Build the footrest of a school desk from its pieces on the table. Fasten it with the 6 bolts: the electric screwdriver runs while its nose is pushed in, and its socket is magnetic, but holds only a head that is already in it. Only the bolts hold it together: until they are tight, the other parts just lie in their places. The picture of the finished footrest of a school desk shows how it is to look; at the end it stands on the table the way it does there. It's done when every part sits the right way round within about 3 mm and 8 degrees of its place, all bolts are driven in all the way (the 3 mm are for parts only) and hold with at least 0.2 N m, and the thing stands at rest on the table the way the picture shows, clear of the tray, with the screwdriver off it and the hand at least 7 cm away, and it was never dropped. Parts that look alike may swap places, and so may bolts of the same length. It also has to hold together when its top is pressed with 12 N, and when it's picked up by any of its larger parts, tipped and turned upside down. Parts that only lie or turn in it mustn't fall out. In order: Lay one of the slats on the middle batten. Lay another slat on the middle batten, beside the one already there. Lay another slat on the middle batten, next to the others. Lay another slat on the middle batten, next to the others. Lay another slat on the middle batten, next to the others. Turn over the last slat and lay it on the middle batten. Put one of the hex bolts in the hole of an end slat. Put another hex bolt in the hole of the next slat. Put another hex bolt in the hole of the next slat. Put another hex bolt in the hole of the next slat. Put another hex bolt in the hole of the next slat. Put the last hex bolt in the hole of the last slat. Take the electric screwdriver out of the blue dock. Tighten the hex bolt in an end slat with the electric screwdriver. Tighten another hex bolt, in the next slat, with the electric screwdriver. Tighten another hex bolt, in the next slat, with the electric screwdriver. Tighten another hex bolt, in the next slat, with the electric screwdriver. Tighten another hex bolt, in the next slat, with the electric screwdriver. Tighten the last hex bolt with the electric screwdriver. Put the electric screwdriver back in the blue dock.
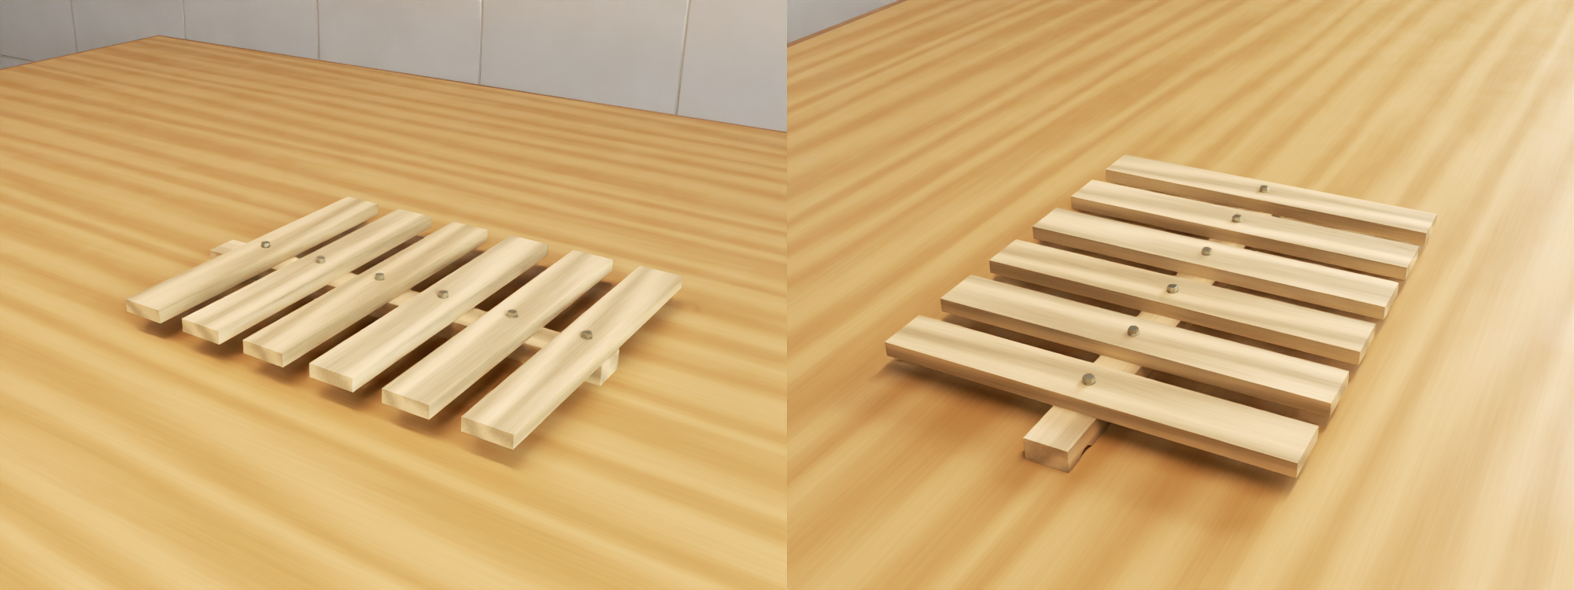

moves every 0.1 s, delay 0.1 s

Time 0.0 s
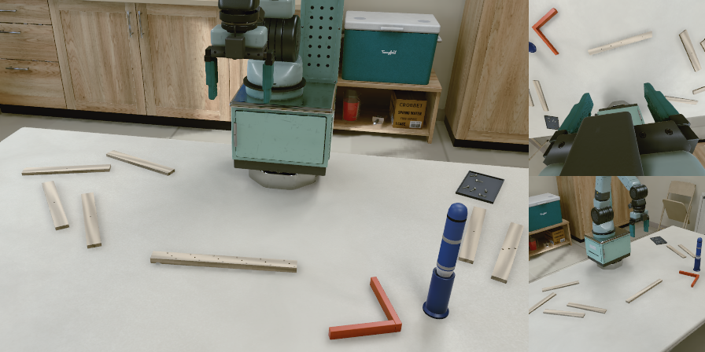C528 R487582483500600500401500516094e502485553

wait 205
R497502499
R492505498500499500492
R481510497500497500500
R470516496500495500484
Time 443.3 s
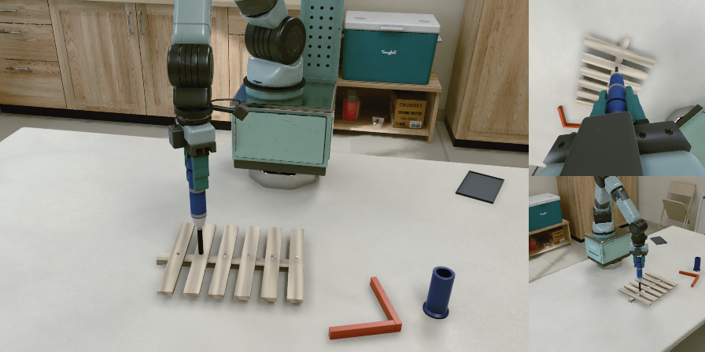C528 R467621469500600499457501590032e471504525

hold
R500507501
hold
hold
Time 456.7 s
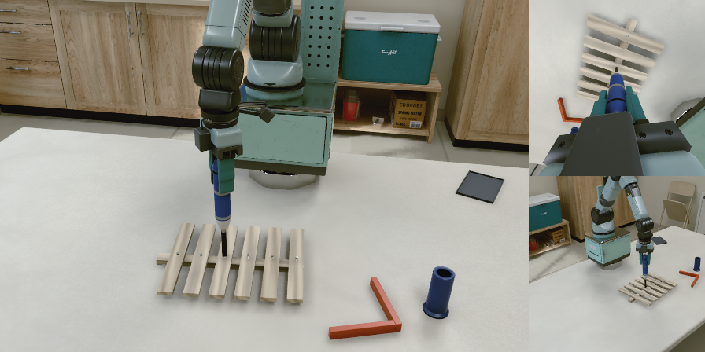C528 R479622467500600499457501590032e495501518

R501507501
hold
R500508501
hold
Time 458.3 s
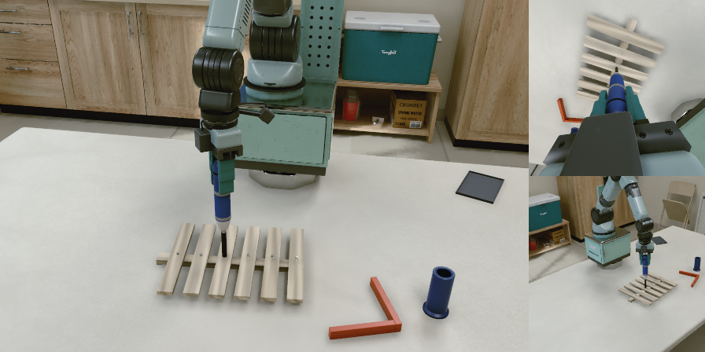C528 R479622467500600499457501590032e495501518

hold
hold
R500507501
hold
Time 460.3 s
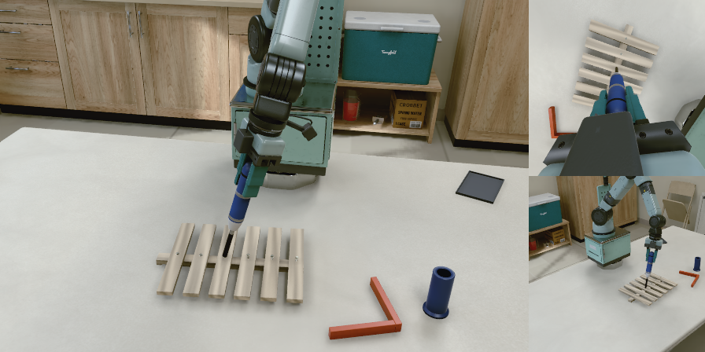C528 R492623466470595502459485590032e523504516

R521508500500500512500
R512501501500500505500
R504493500500500498500
R497484500500500491500
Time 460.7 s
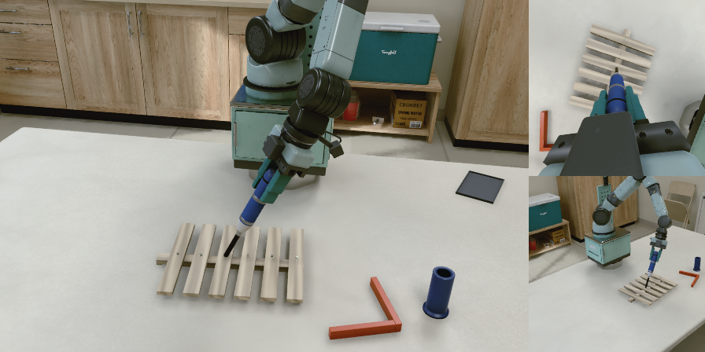C528 R499625466456590502462479590032e541511516

R493482500500499487500
R490483500500499483500
R490489500499500482500
R491493501499501482500
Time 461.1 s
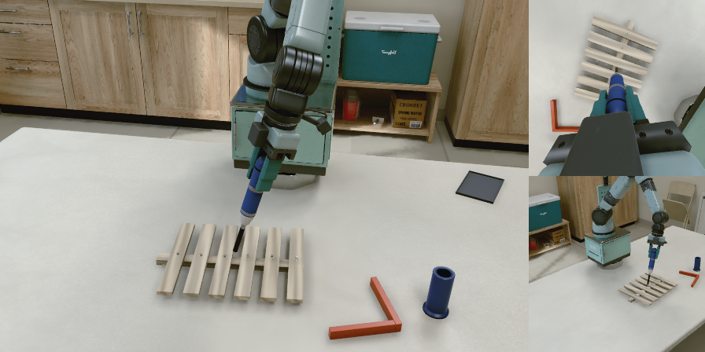C528 R496619466475597502457487590032e527503519

R492496501499501483500
R492498501499500486500
R493499500499500490500
R497500500499500495500
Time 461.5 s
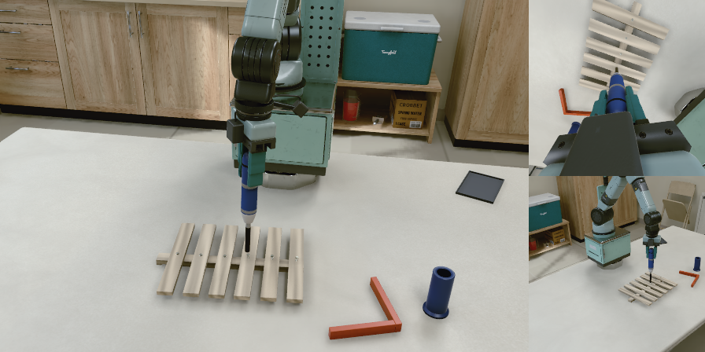C528 R492618466498600500456499590032e508499520

hold
hold
hold
hold
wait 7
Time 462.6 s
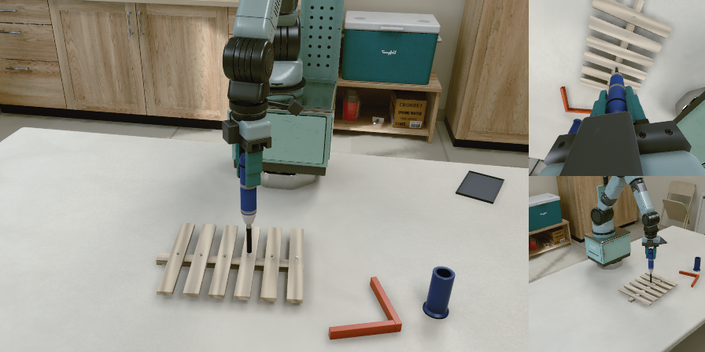C528 R492618466500600499457501590032e507499520

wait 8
R499500500
R498501501
R498501501
R499501500
R500501500
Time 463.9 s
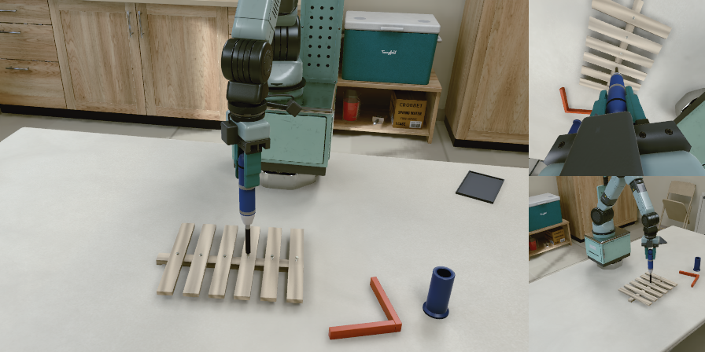C528 R491618467500600499457501590032e507499520

R500501500
R500501500
R500501500
hold
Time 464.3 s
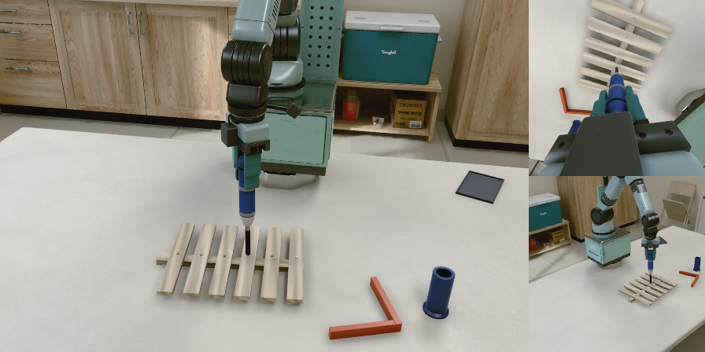C528 R491619466500600499457501590032e507500519

hold
hold
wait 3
R500500500
R500503500
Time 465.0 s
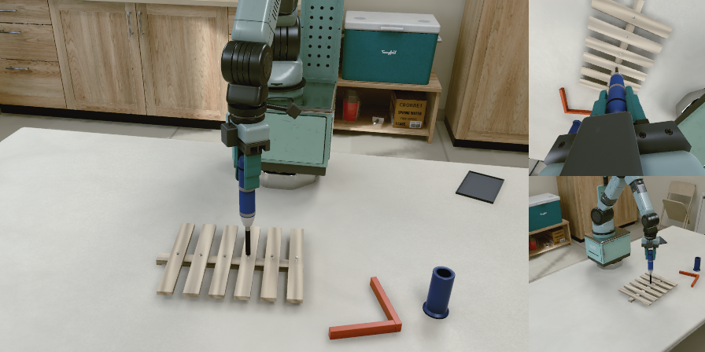C528 R491619467500600499457501590032e507500519

R500506500
R500507501
hold
R500505501
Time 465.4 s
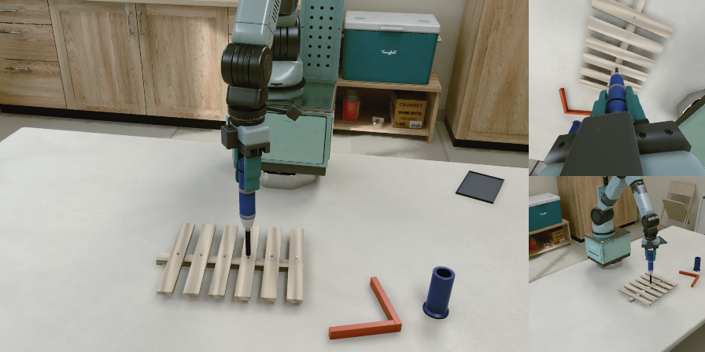C528 R491620466500600499457501590032e507500519

R500505501
R500505501
R500505502
R500506502
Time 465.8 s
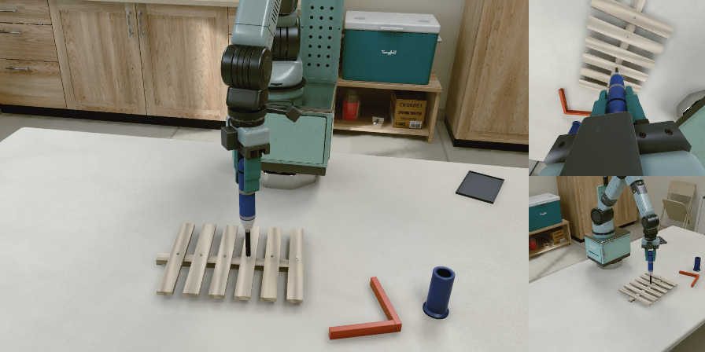C528 R491621467500600499457501590032e506500518

hold
R500507501
hold
hold
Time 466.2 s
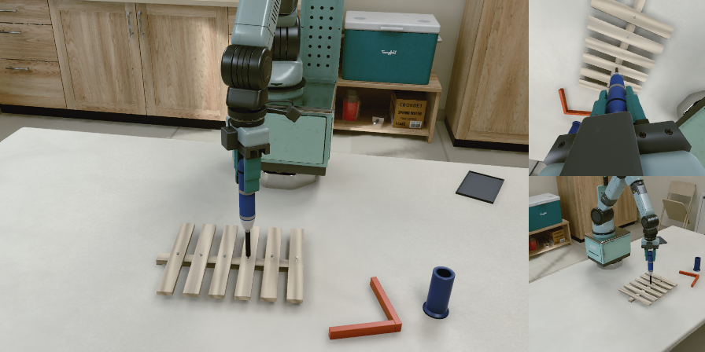C528 R491621467500600499457501590032e506500518

hold
hold
hold
R500507502
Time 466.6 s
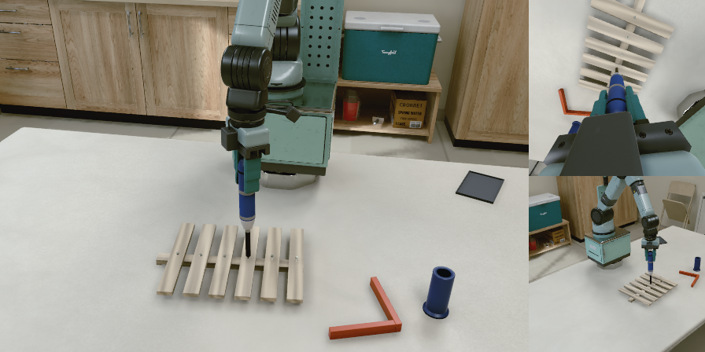C528 R491621467500600499457501590032e506501518

hold
hold
R500507501
hold
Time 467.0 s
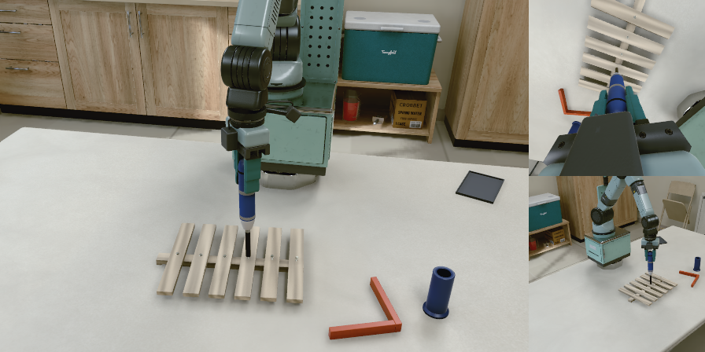C528 R491621467500600499457501590032e506500518

hold
hold
hold
R500507502
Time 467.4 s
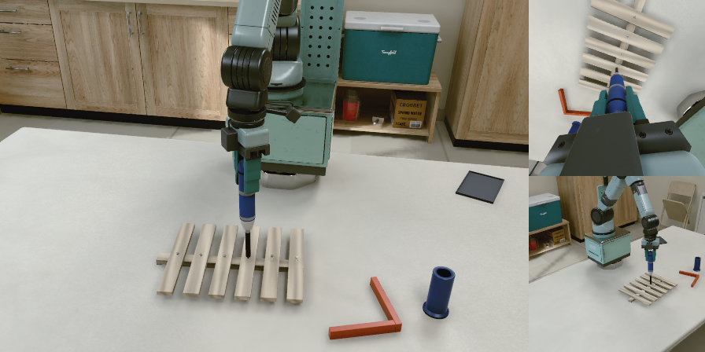C528 R491621467500600499457501590032e506501518

hold
hold
R500507501
hold
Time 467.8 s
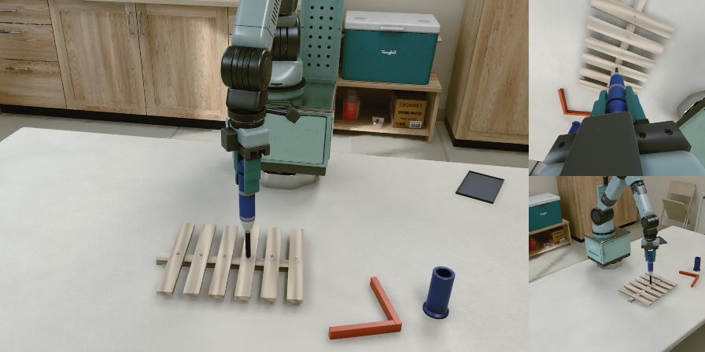C528 R491622467500600499457501590032e506501518

hold
hold
R500507502
hold
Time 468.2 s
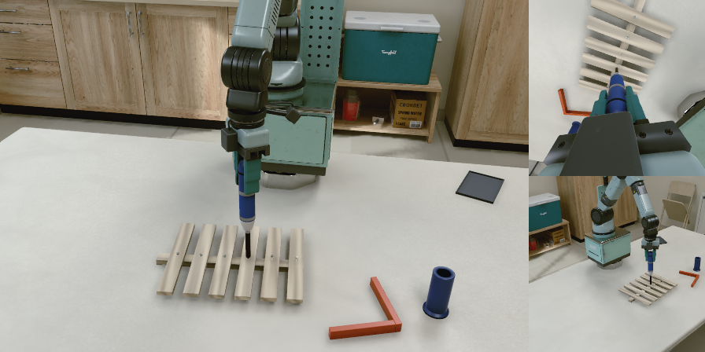C528 R491622467500600499457501590032e506501518

hold
R500507501
hold
hold
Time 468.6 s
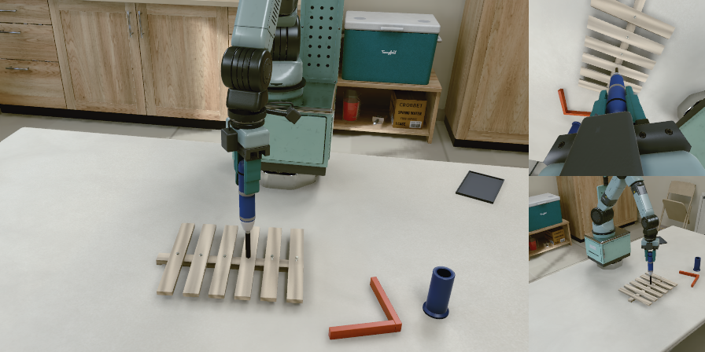C528 R491622467500600499457501590032e506501518

hold
R500507502
hold
hold
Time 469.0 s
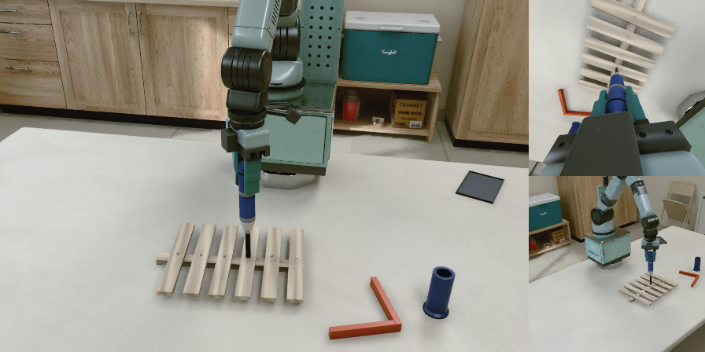C528 R491622467500600499457501590032e506501518

R500507501
hold
hold
R500507502
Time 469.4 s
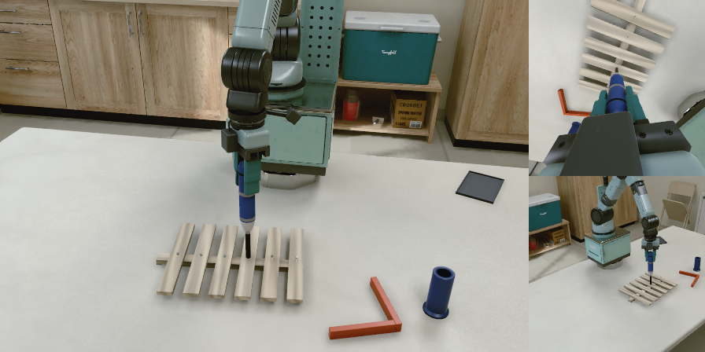C528 R491622467500600499457501590032e506501518

hold
hold
R500507501
hold
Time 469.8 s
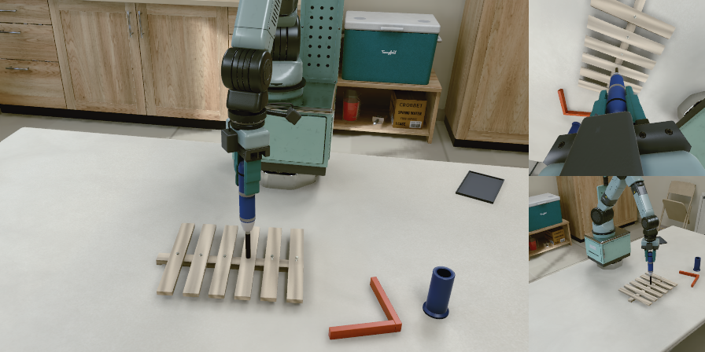C528 R491622467500600499457501590032e506501518

hold
R500507502
hold
hold
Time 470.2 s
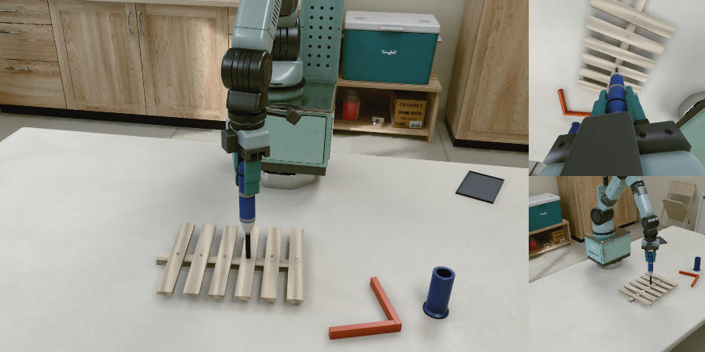C528 R491622467500600499456501590032e506501517

R500507501
hold
hold
hold
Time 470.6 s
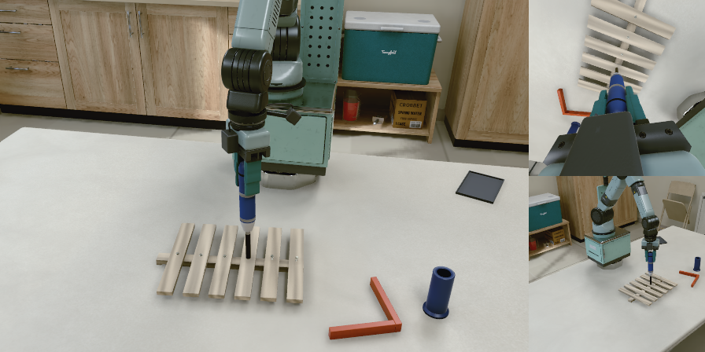C528 R491622467500600499456501590032e506501517

hold
hold
hold
hold
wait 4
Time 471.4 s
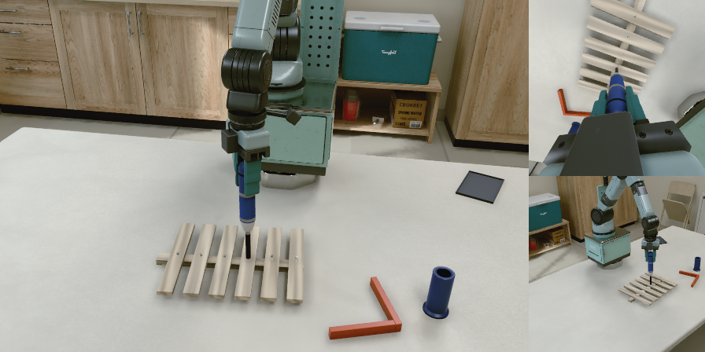C528 R491622467500600499456501590032e506501517

hold
R501505501
R503502501501500502500
R508500500501500505500
R514499500501500508500
R521502500501500513500
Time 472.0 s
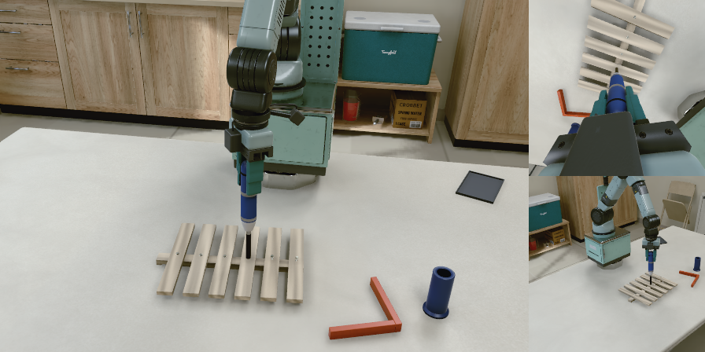C528 R493622466496600499456499590032e509501518

R528504500502500517500
R530506499502500518500
R530508499502501518500
R527509499502501516500
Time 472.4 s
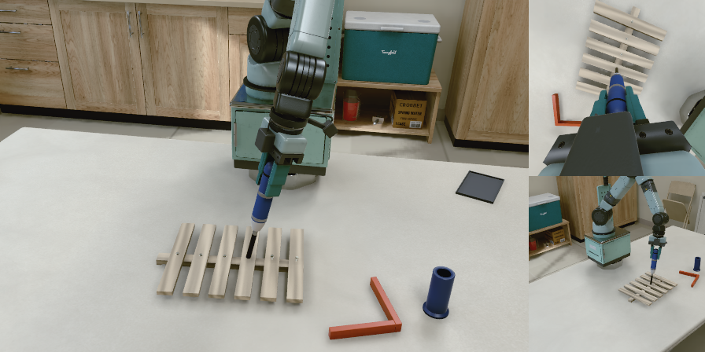C528 R502623466473596501458488590032e530505518

R521507499501500512500
R513500500501500506500
R504492500501500499500
R496484499500500493500
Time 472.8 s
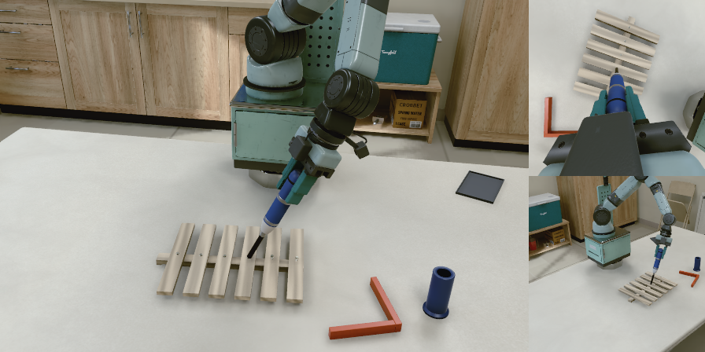C528 R511625465455589502461479590032e547513519

R492482499499499488500
R490484500499499484500
R490489501500500482500
R491493501499500481500
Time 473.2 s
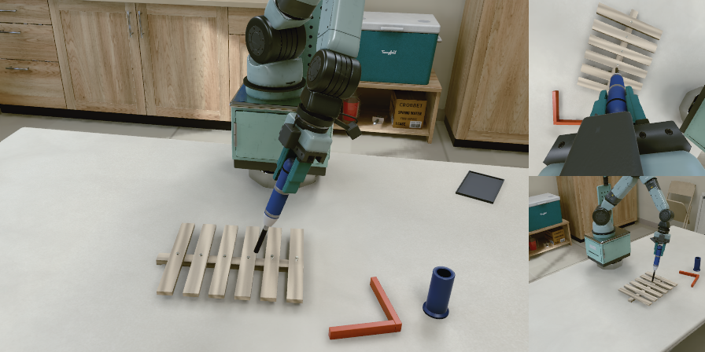C528 R508619465473596501457487590032e530503521

R491496501499501482500
R491498501499501485500
R493500500499501490500
R497501500499500495500
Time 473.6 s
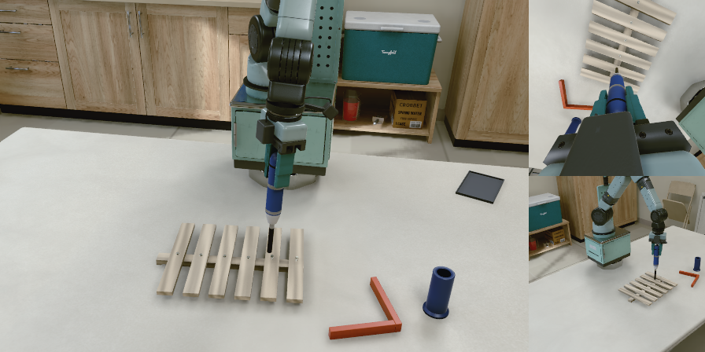C528 R505617466496600500457498590032e516499521

hold
hold
hold
hold
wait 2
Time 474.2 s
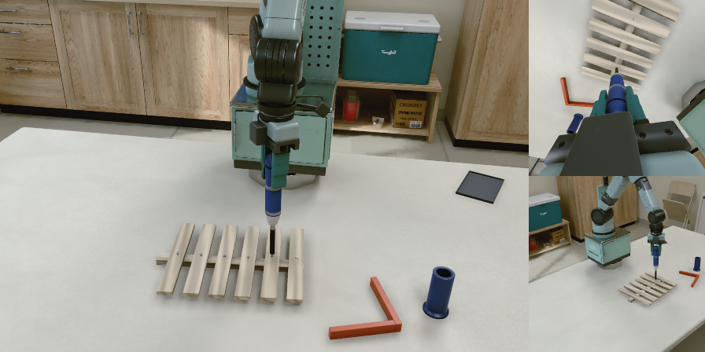C528 R504618466498600499457500590032e515499521

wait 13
R500501500
R500502499
R500502500
R500501500
R500501500
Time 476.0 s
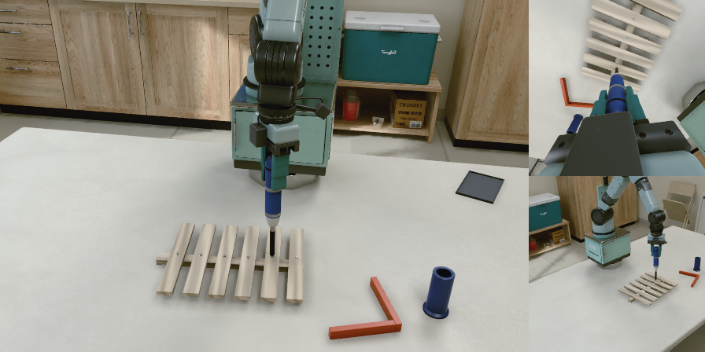C528 R504619465498600499457500590032e515500520

hold
hold
hold
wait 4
R500501500
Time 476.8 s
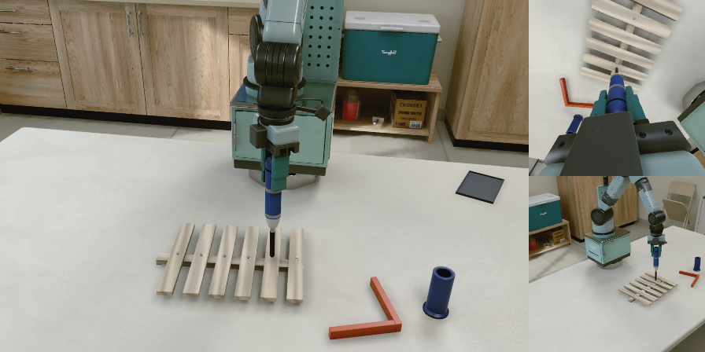C528 R504619465498600499457500590032e515500520

R500503500
R500506500
R500506501
R500507501
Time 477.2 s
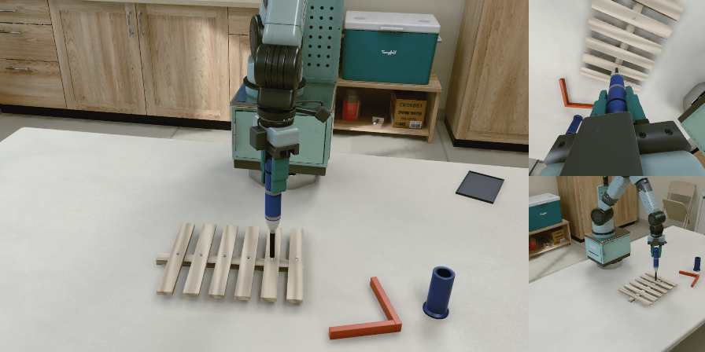C528 R504620465499600499457500590032e515500519

hold
R500505501
R500506501
hold
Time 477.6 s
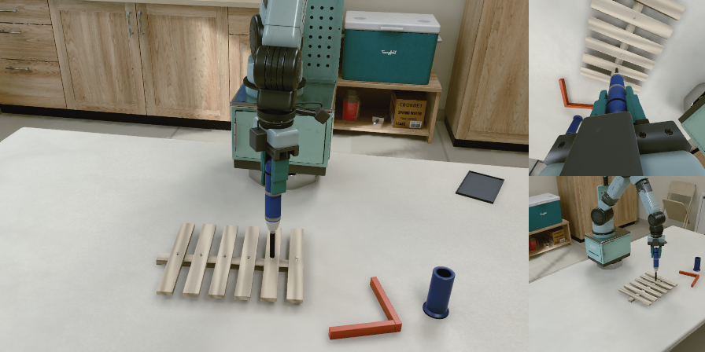C528 R504621465499600499457500590032e515501519

R500507501
hold
R500507502
hold
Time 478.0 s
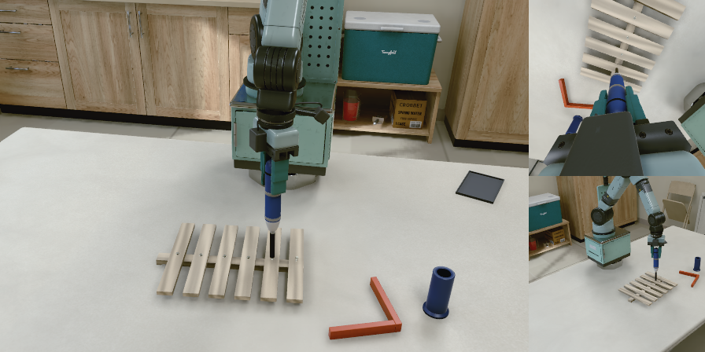C528 R504621465499600499457500590032e515501518

hold
R501507501
hold
hold
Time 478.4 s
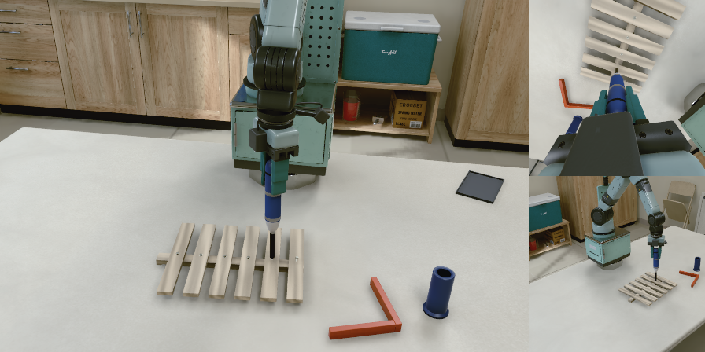C528 R504621465498600499457500590032e515501518

R500507501
hold
R500507502
hold
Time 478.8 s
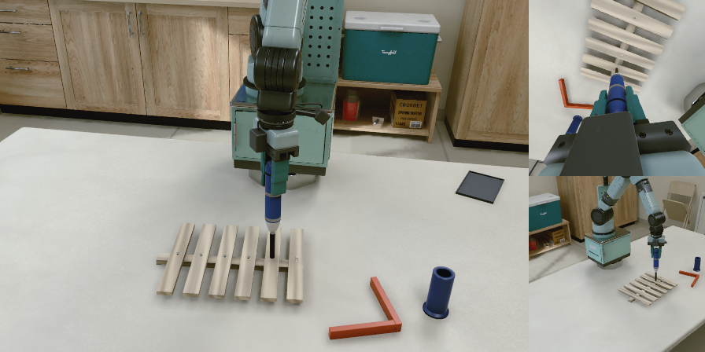C528 R504621465499600499457500590032e515501518

hold
R500507501
hold
R500508501
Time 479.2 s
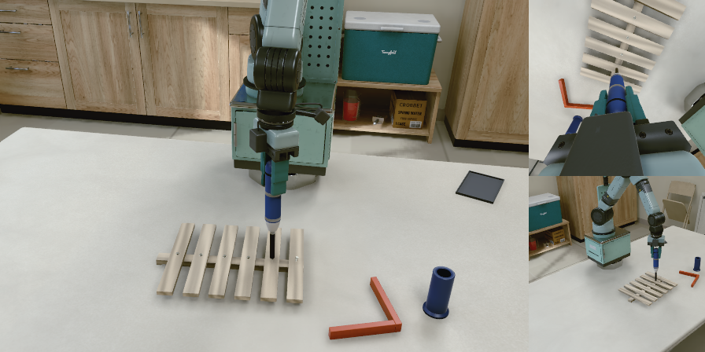C528 R504621465499600499457500590032e515501518

hold
R501507502
hold
hold
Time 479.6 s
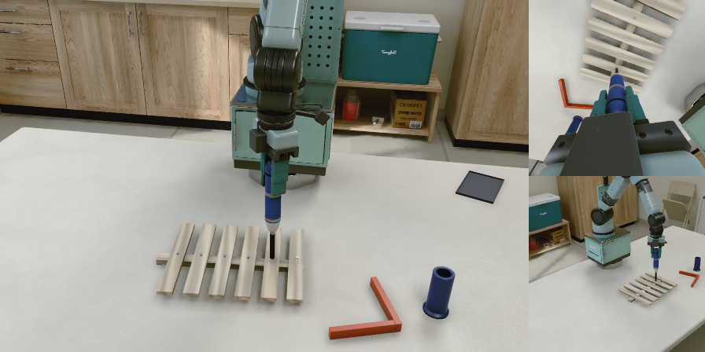C528 R504622465498600499457500590032e515501518

R500507501
hold
hold
hold
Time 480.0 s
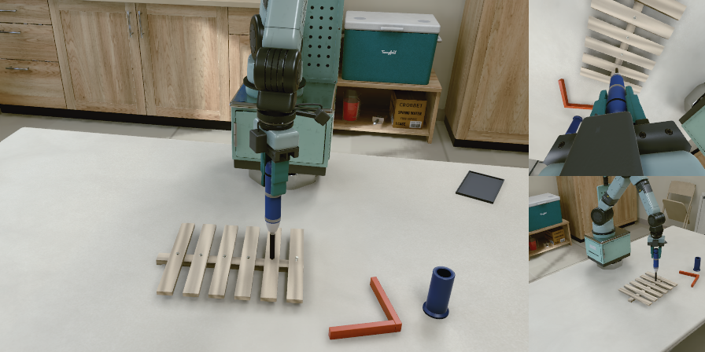C528 R504622465499600499457500590032e515501518

R500507501
hold
hold
R501507502
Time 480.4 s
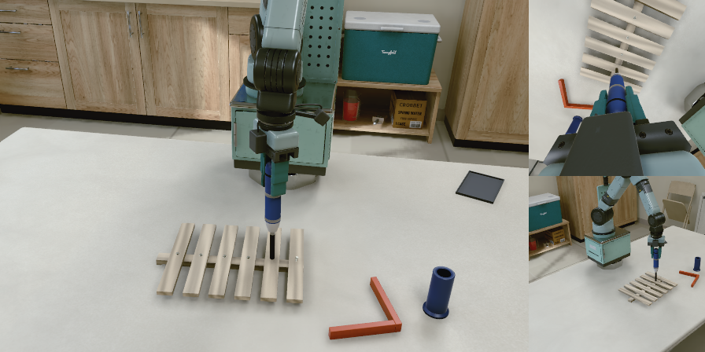C528 R504622465499600499457500590032e515501518

hold
R500507502
R500507501
hold
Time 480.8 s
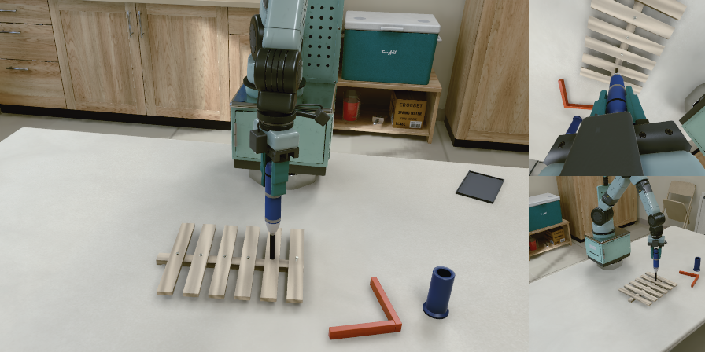C528 R504622465499600499457500590032e515501518

hold
hold
R500508502
hold
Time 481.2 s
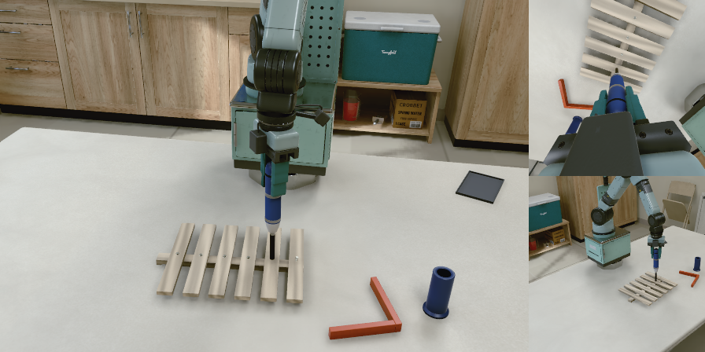C528 R504622465499600499457500590032e515501518

hold
R501507501
hold
hold
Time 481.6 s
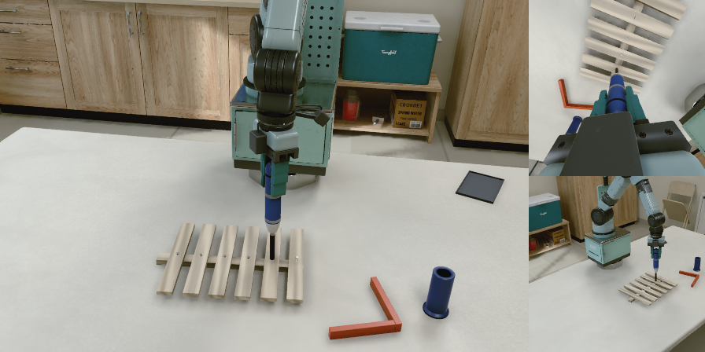C528 R504622465498600499457500590032e515501518

hold
R500507502
hold
R500507501
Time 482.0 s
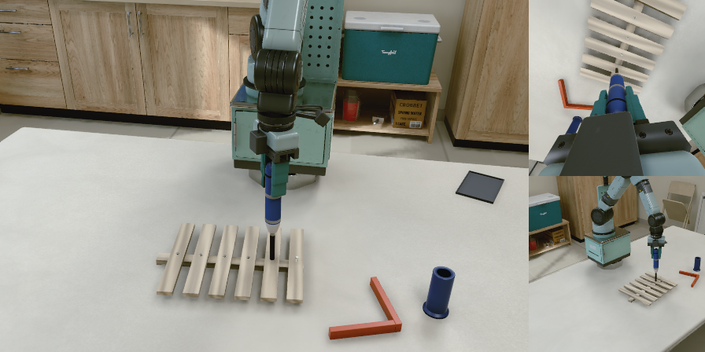C528 R504622465499600499457500590032e515501518

hold
R500507501
hold
R500508502
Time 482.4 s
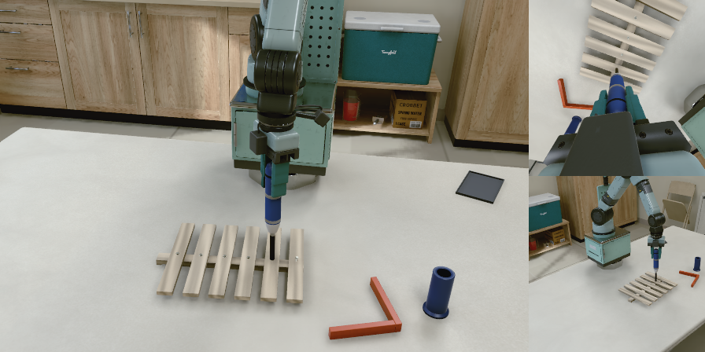C528 R504622465499600499456500590032e515501518

hold
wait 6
R500507501
R501504501
R502502501500500501500
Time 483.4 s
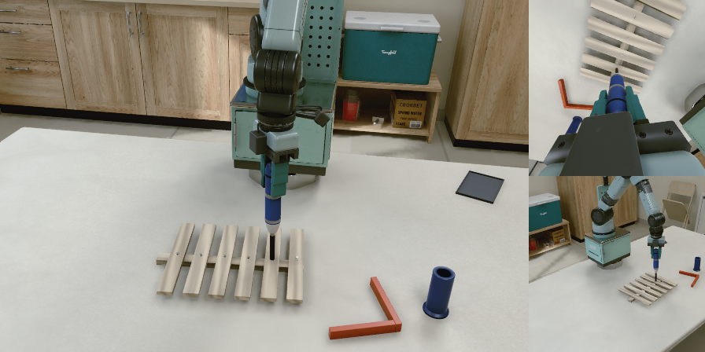C528 R504622465499600499457500590032e515501518

R507500500500500504500
R514499499501500508500
R522501498501500514500
R528503498501500517500
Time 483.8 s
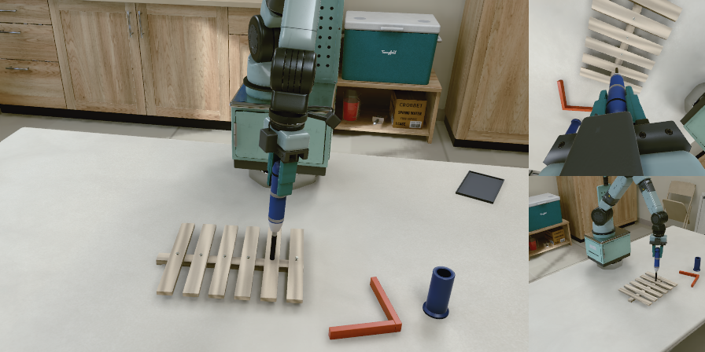C528 R508622465490599500457496590032e521502518

R531506498501500518500
R529507499501500517500
R527508499501500516500
R522506499501500512500
